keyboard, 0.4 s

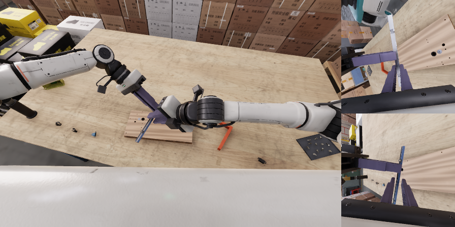R -67 462 259, -64 70 32, 64 71 -30, 22. L -59 463 305, 63 71 -31, -64 70 31, 12. Base. Camera 592, 0 86 52, 100 0 0

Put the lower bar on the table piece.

R> x10 L> x3
